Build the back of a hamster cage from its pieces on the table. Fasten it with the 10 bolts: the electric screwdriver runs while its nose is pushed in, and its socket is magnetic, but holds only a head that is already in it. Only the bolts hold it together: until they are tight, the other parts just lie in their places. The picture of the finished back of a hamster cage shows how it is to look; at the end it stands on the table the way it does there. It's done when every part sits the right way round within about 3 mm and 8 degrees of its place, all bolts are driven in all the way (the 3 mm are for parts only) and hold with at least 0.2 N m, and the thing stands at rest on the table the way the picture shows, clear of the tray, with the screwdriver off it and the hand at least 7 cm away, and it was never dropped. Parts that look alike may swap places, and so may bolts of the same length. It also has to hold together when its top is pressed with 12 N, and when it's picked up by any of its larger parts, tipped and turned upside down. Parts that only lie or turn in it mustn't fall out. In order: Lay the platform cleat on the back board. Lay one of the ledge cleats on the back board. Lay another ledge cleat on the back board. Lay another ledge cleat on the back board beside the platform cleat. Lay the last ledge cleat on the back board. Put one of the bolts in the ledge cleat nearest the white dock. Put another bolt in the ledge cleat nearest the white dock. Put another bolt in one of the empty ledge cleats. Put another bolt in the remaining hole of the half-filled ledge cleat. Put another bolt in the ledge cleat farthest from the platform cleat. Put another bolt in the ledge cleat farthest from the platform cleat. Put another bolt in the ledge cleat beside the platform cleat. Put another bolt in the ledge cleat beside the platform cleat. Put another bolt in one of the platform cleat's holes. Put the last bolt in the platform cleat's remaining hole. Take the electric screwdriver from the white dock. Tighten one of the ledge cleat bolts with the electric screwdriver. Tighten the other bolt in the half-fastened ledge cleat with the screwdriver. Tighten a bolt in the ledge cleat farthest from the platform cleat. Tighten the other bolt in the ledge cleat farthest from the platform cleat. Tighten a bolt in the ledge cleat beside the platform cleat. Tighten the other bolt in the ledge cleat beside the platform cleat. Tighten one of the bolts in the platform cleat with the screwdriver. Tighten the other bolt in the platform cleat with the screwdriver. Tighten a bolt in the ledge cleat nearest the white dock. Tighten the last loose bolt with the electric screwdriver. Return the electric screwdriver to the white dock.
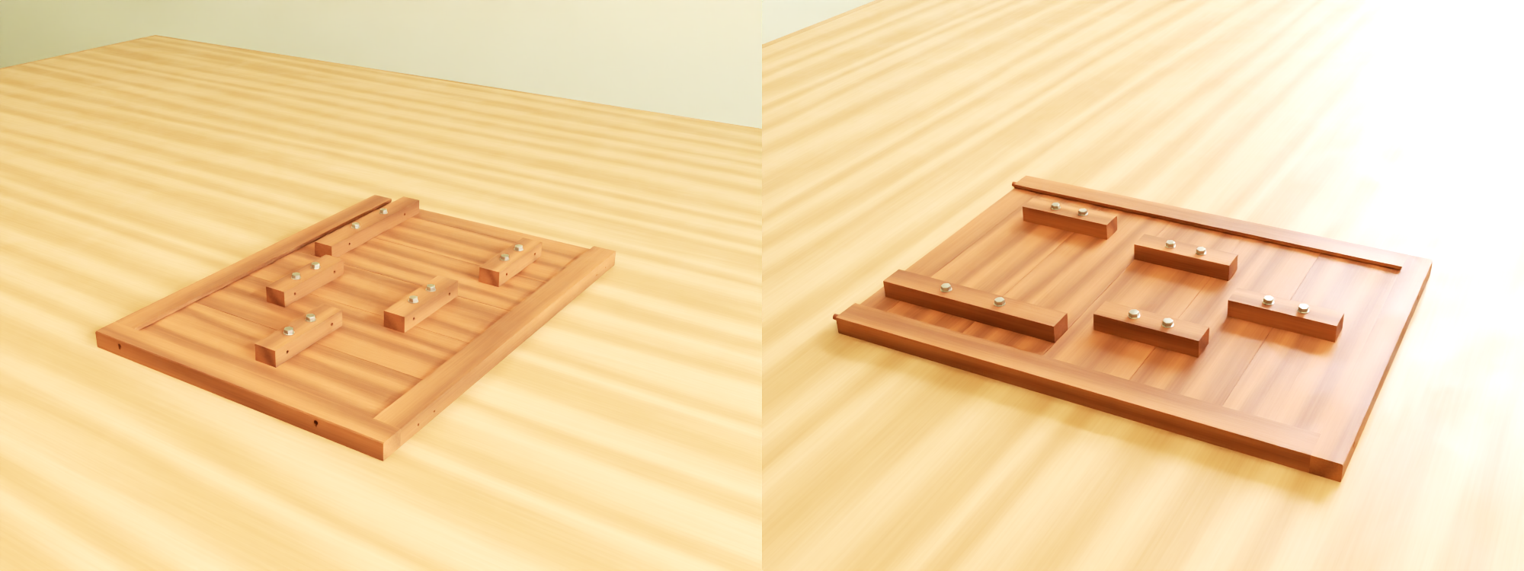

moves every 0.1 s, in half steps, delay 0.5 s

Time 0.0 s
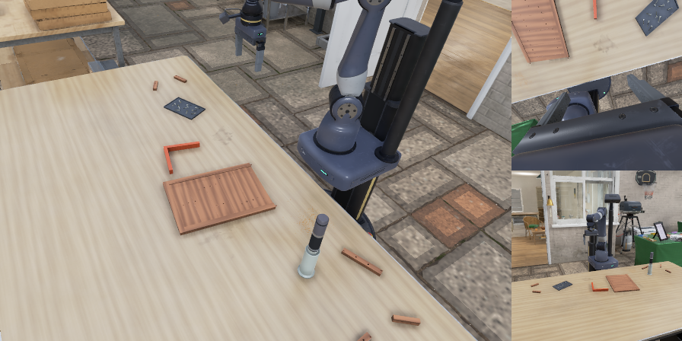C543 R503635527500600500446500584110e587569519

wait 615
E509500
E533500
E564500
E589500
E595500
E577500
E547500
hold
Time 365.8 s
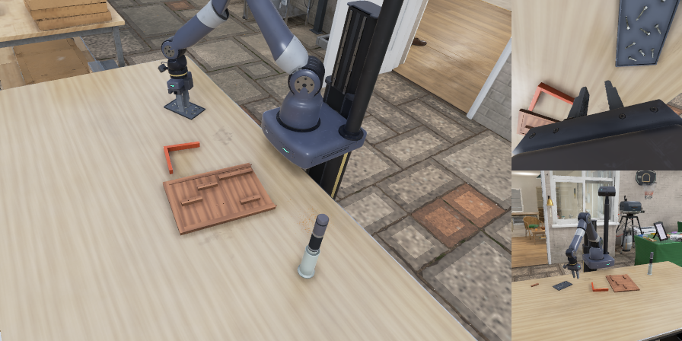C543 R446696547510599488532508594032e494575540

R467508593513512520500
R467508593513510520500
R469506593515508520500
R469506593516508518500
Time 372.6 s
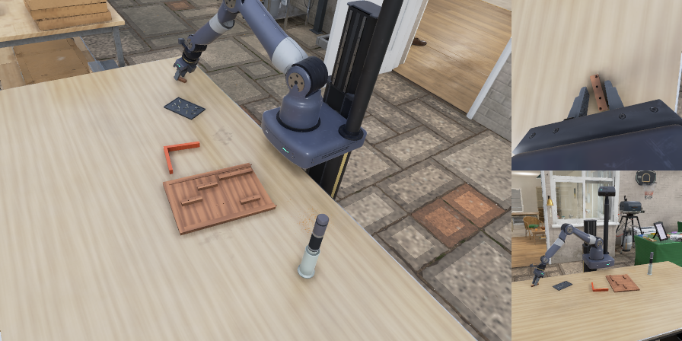C543 R426713635458586528556500583032e493600579

hold
hold
hold
hold
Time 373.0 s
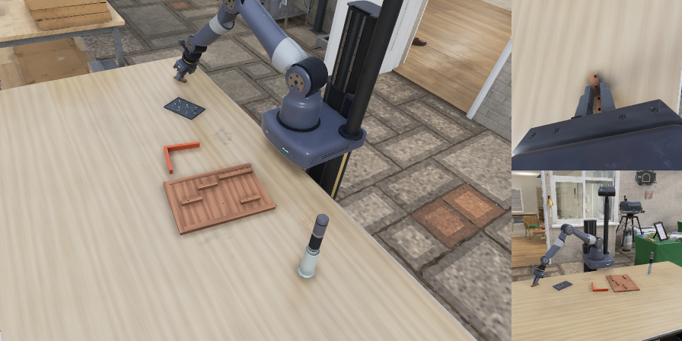C543 R426714635458586528556500583015e493601580

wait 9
R502496498
R502490498
R500478498
R500466498
R501456490496502501500
R503450478490508501500
R501450462480514501500
R501456444469520504500
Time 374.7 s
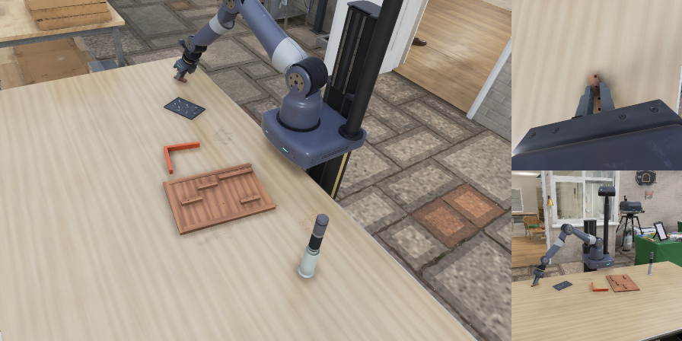C543 R426714635458586528556500583015e493601579

R502466424461526505500
R503476406451532504500
R502482393445536503500
R501484389441538502500
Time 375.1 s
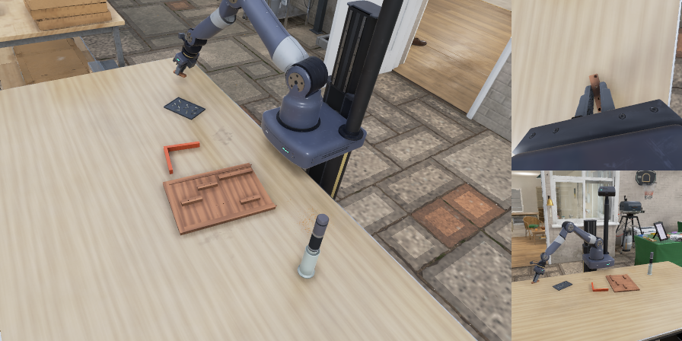C543 R426705633459587526559503581015e496595577

R501488389440536498500
R502492391438534496500
R502500393437534492500
R502508395437532490500
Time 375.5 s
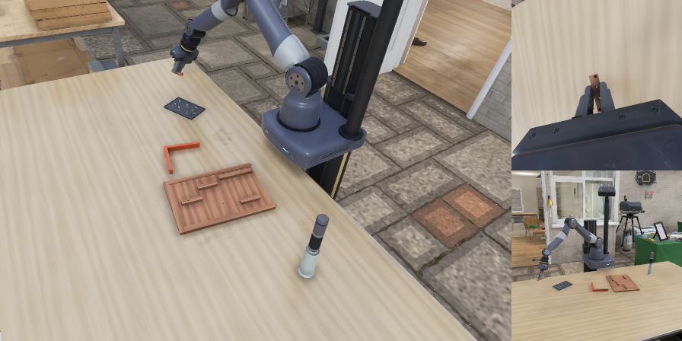C543 R426698617460591509572526564014e498587571

R501514399437530486500
R503518402438528484500
R503520406440526482500
R503522406440526480500
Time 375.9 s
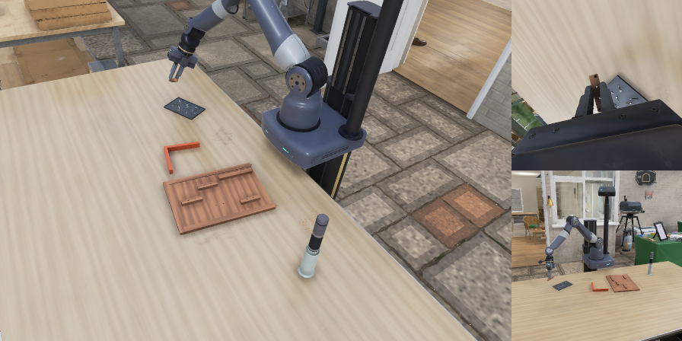C543 R427695594459589480585545526014e499584568

R503522414444522478500
R504522428452518480500
R504524442460514483500
R504526458471508488500
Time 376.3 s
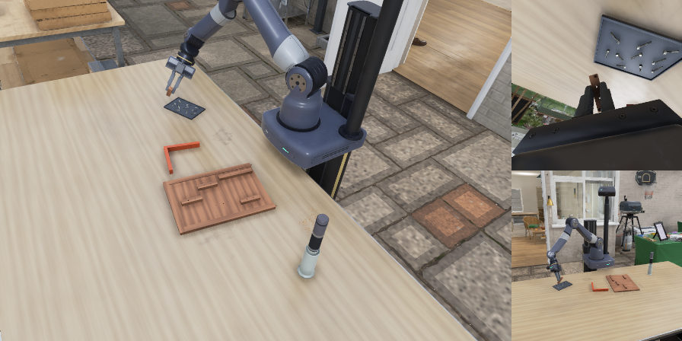C543 R427698569460575448591536481014e493590568

R501524474483504494500
R502520488
R500514498498502500500
R502510500
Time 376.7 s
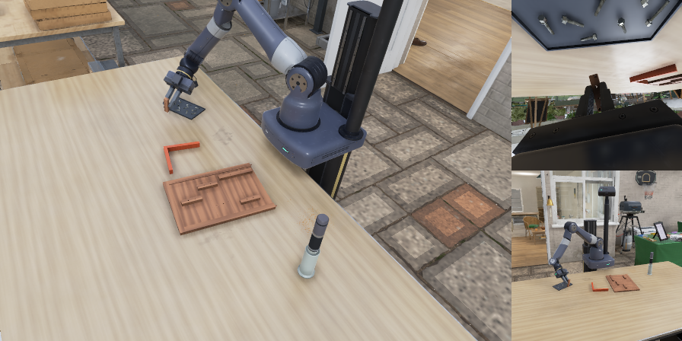C543 R427703552460557428590509457014e487599569

hold
hold
hold
hold
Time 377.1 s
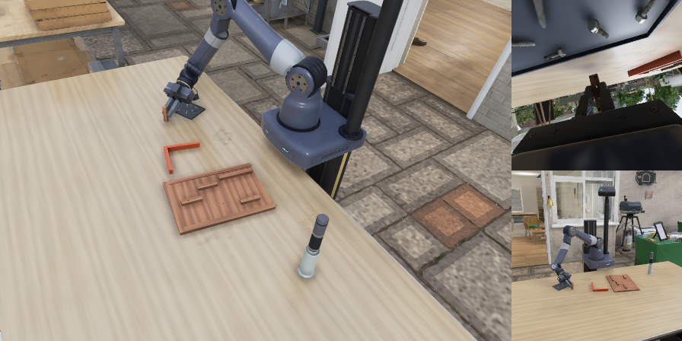C543 R427707547461550423589500454014e484604570

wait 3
R500500500
R500502500
R502504498
R502504498
R502504500
R500504500
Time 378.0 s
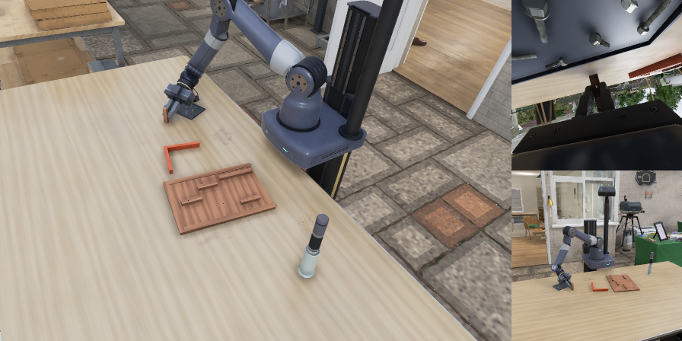C543 R427709548460550423589500454014e484605570

R500498500
hold
hold
R502500498
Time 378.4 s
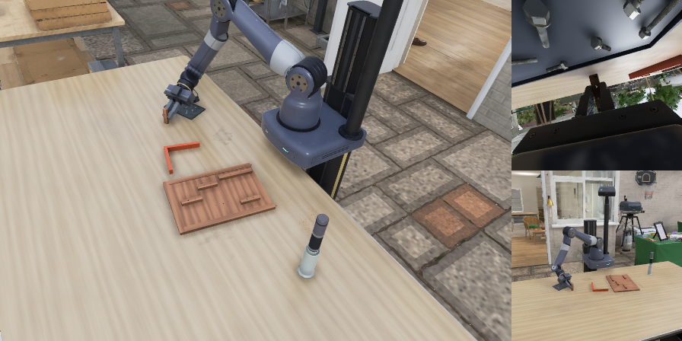C543 R427710548460550423589500454014e484606571

hold
hold
hold
hold
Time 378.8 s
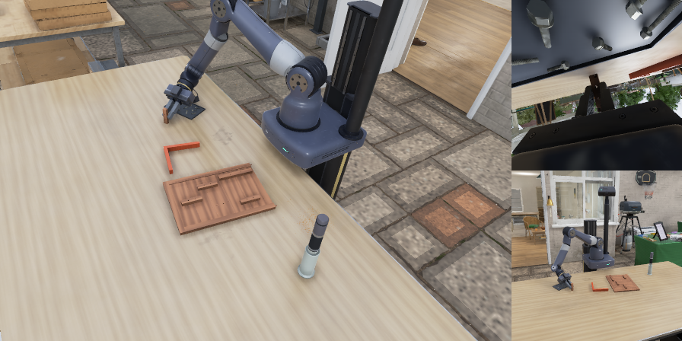C543 R427710548460550423589500454014e484606571

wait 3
R502500500500500500531
hold
hold
R500498498
hold
hold
R502498500504500499500
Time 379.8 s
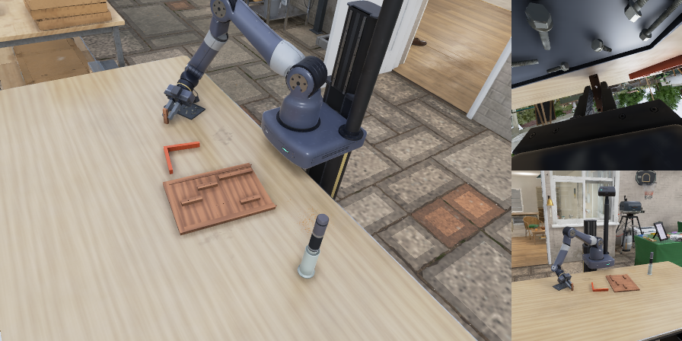C543 R427710548460550423589500454027e484606571

R502498500511500493500
R500500498522498487500
R501500496535496478500
R501500496546496472500
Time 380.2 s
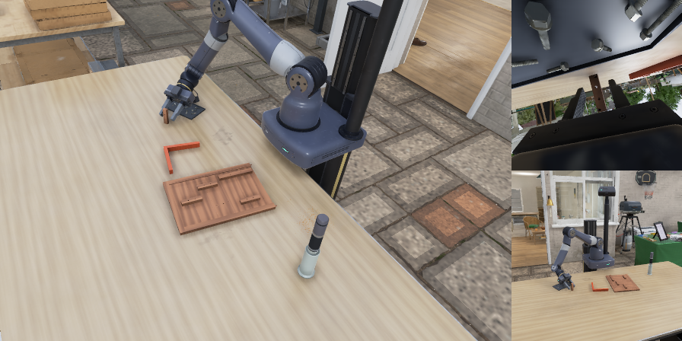C543 R427710548460550423589500454045e484606571

R503498496555498469500
R500498498558500471500
R498496498560500474500
R500498498556500473500
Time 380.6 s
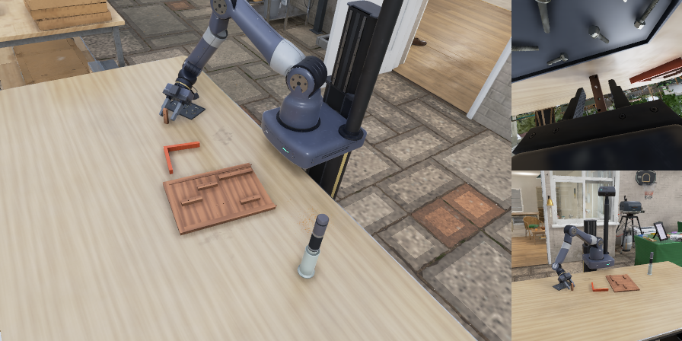C543 R427710547465562430589499455045e484602568

R500498498554498473500
R500498498554498471500
R500500498559498467500
R502500498565498464500
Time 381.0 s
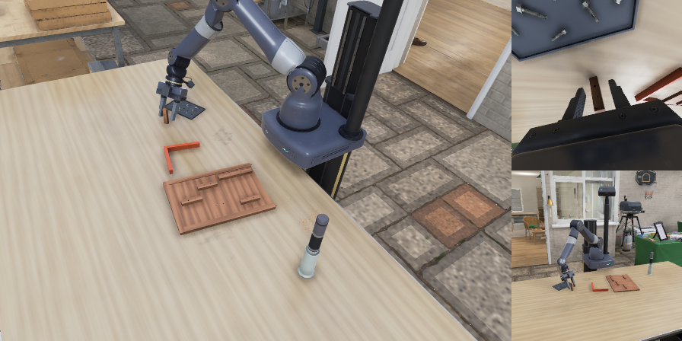C543 R427710547482590460589497455045e485590554

R502500500571498465500
R500498500569500469500
R500498500560500474500
R502498500547500480500
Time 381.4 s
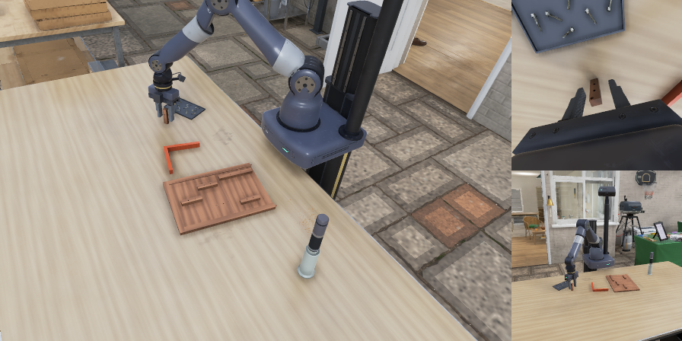C543 R427710546503600499589497455045e482588539

R504498501532500486500
R504498501519502492500
hold
R502500500502500498500
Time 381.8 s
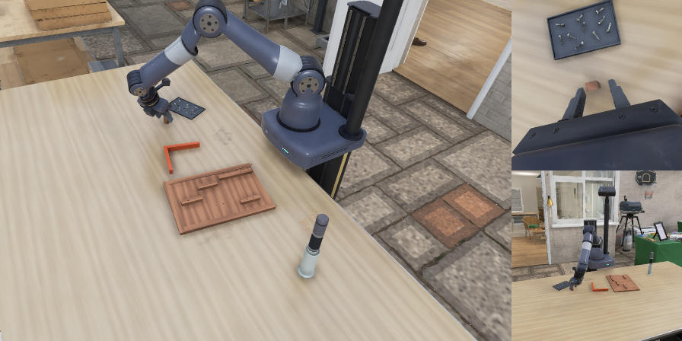C543 R427710546525585546589498454045e474599523

hold
hold
hold
hold
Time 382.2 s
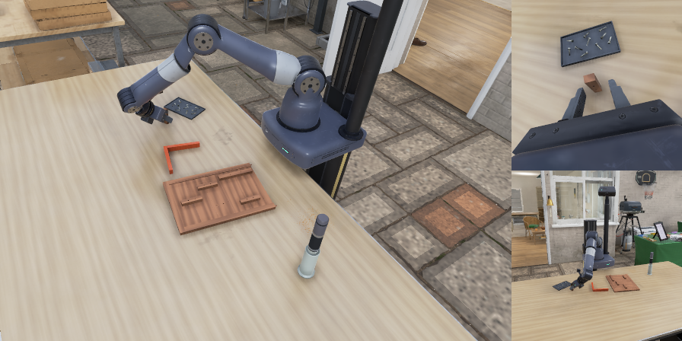C543 R427710546532571562589500454045e469609516

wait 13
R502498502500500500486
R499498504
R499498504498502500460
R502498502498502502467
R502498500500500502500
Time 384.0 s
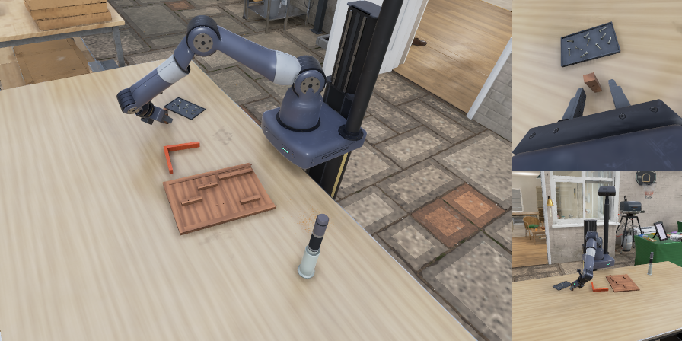C543 R427710546533571563589500454045e469610516

hold
hold
hold
hold
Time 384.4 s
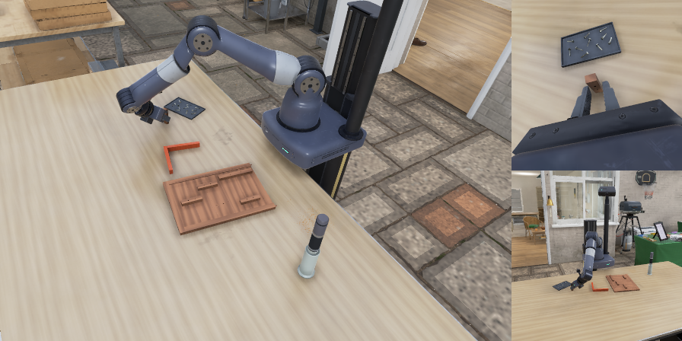C543 R426710546534571562588499453020e469611516

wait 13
R502494500
R502486500
R502476498500498498500
R505470495499498496500
R512464483493492491500
R520462468486486484500
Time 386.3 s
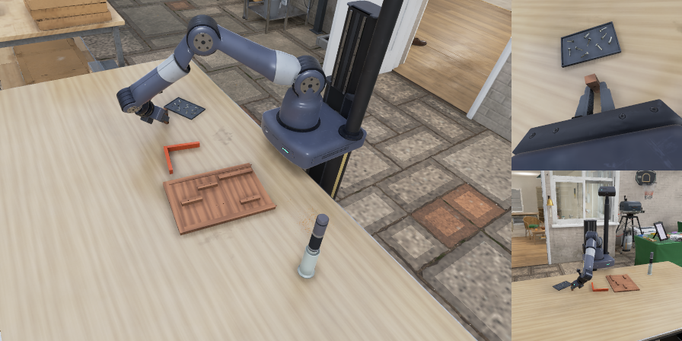C543 R426709546533571562588500453015e469610516

R531464450479478475500
R541470435474472468500
R549474420469464462500
R554480410463460459500
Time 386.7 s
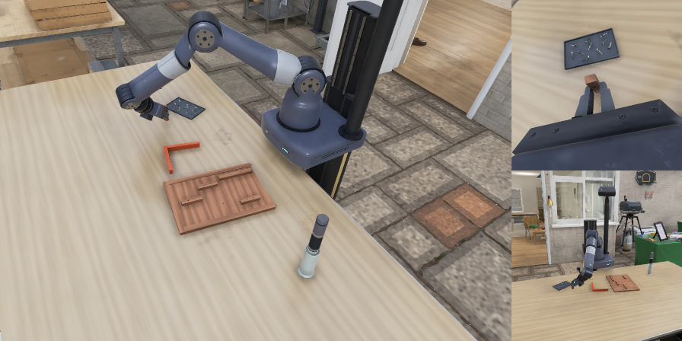C543 R427704545534571562589497455015e470607516

R557482407461458458500
R559482409461456458500
R557484409461454460500
R557486407459454460500
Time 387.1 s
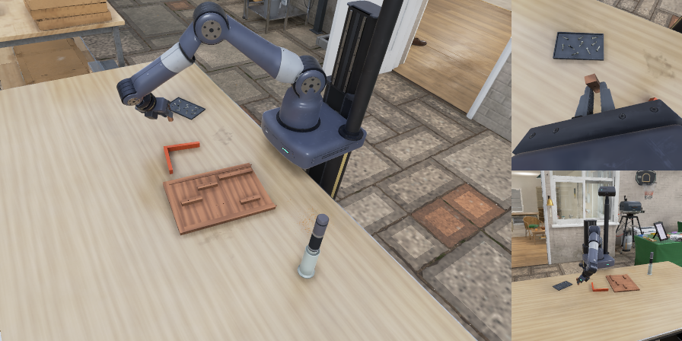C543 R435697531537574556593469480015e476597510

R557490407457454462500
R557496409457454462500
R554500412459454462500
R556506413459454462500
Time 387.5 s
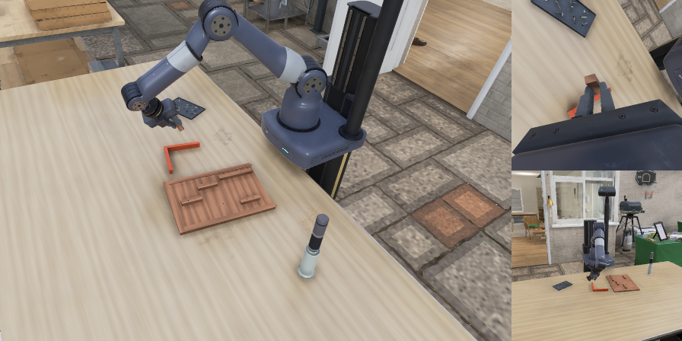C543 R446694513543576548581444516015e480592504

R556512413458456464500
R556514413458456464500
R556516413456456466500
R554516414456456468500
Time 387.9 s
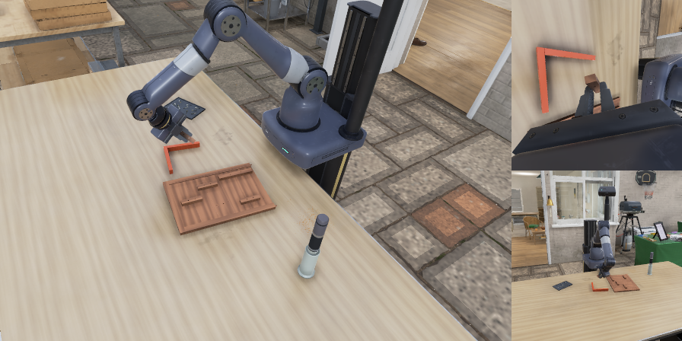C543 R458692493549577540550437559015e486589496

R552516416456458468500
R551518422458460470500
R545522433463466477500
R535526448470474482500
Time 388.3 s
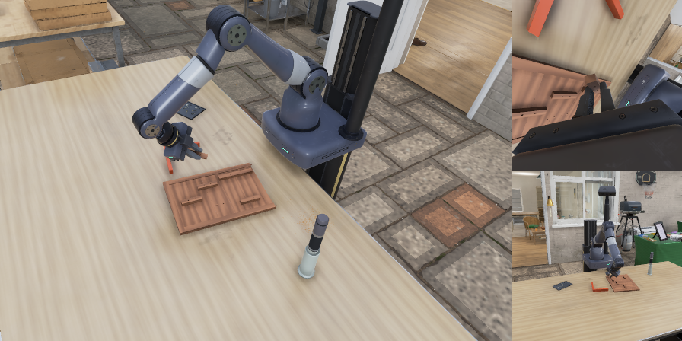C543 R470695474556575535509452587015e489591486

R523526465478482487500
R513524480487490492500
R505518493494496497500
R502512500
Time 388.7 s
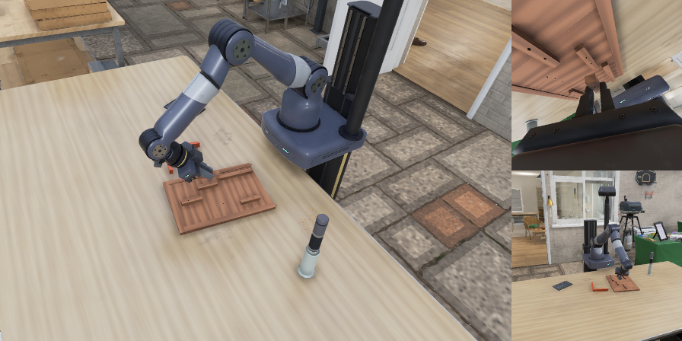C543 R482699455563572530469487594015e492598475

R502506502
hold
hold
hold
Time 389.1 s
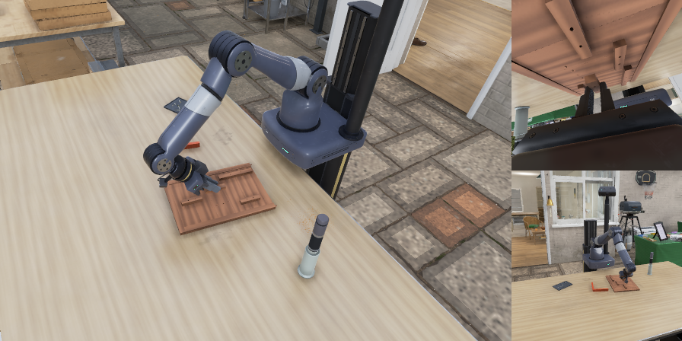C543 R485704449565570528460500592015e492602471

hold
hold
hold
hold
hold
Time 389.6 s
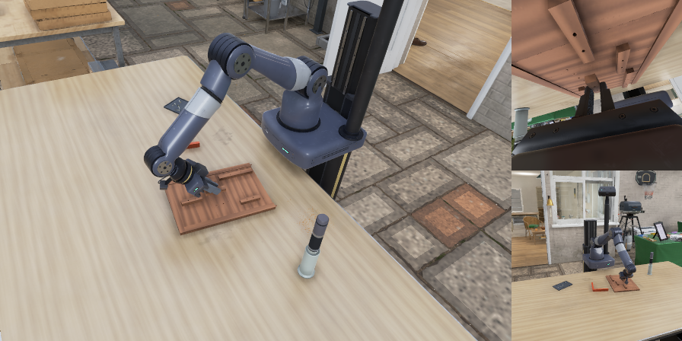C543 R485705449565570528460500592015e492603471

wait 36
R502498498
R505500495498498500500
R510506487
R517510478
R520512474
R517514476
R512514483
R507514493
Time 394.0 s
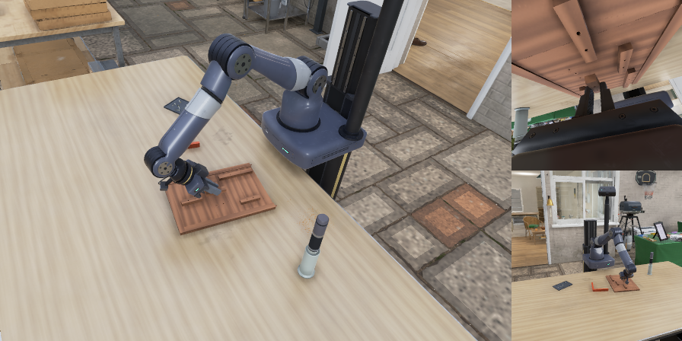C543 R486706447565571528460501591015e492604470

R502512498
R500510502
R500506502
hold
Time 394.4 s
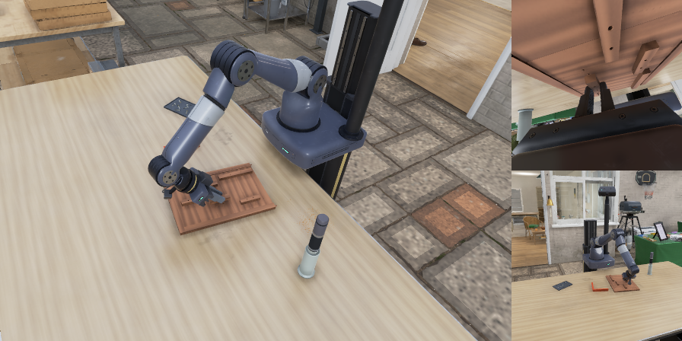C543 R489709442565571528459500591015e493606467

R502502502
hold
hold
hold
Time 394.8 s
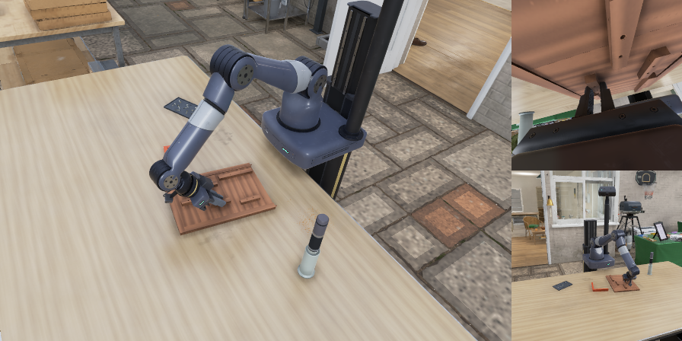C543 R490712442565570528460501591015e493608466

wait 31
R502500502
hold
R502498502500502500515
R502498502500502500506
hold
hold
hold
hold
hold
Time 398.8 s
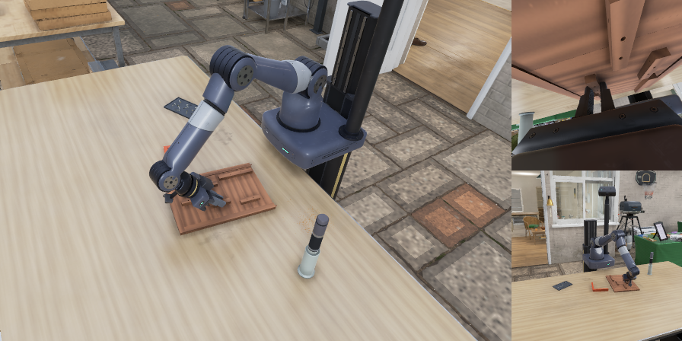C543 R490712442565570528460500592016e493609466

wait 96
R500498502
R500494502
R502488502
R501480504
R498474512502504502500
R495468526507512505500
R492468543511520508503
R488472559515530510500
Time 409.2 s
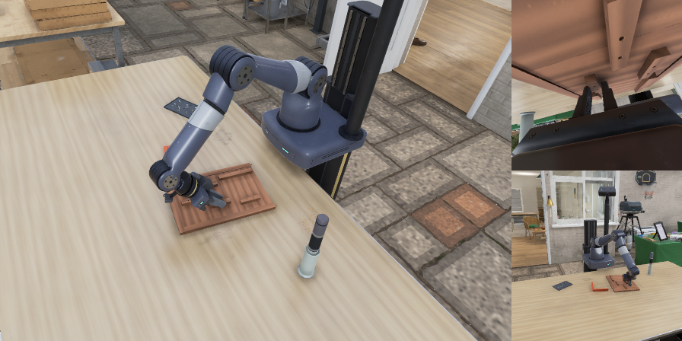C543 R490711442565570528460500592021e493608466

R482476574520538515496
R480480586524544517500
R479482594524550519494
R477484598524554519500
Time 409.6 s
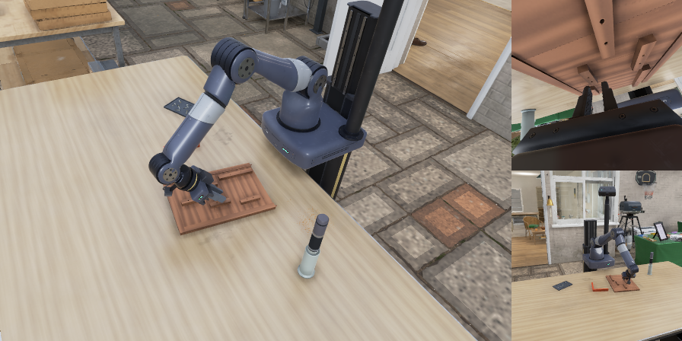C543 R489706444565571527464498593021e494603468

R475484598524554519500
R475486596522554519500
R475488598521556521497
R475488598521558521507
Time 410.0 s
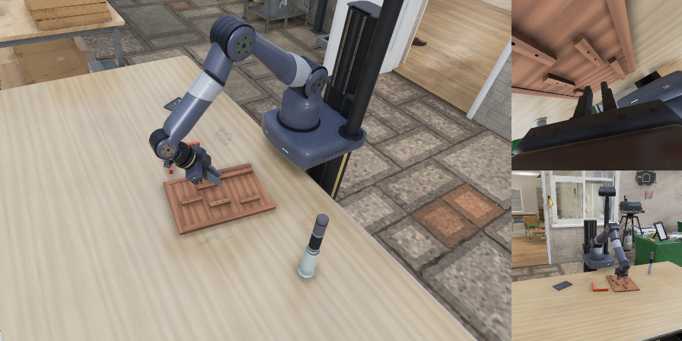C543 R486701459564574519492482598018e492593480

R475490596522558519500
R474494591520558519500
R474498589520556519500
R476504590518556517500
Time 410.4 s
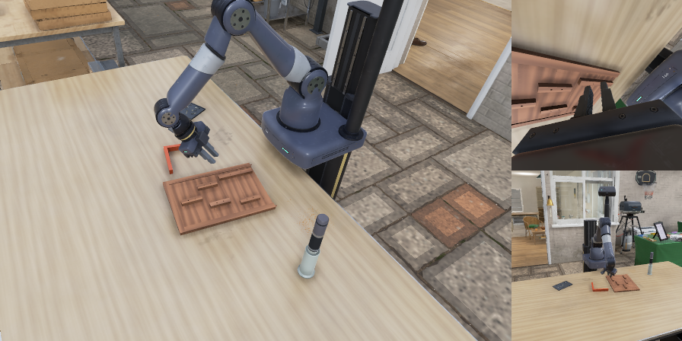C543 R480698480559581507535467588017e491582496

R476510588518554515500
R476512586517552512500
R477514584516552514500
R476516586516552514500
